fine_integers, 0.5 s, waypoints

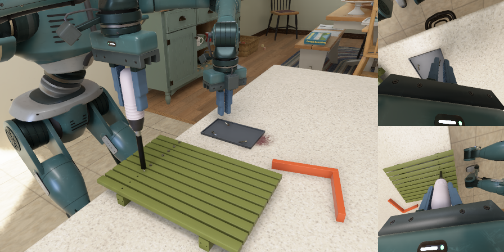R 424 -146 194, 1 0 -100, -100 0 -1, 33. L 437 179 42, 0 0 -100, 52 86 0, 12. Base. Camera 780 -465 394, -52 71 -48, 82 57 -4
42424,-14554,19382,-22188,22129,-26,3329,43714,17908,4243,-8429,-30260,45,1168,0,0,0

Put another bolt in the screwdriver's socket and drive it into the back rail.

42460,-14859,19338,-22194,22141,-30,0,43713,17906,4240,-8430,-30264,44,1168,-1,1,0
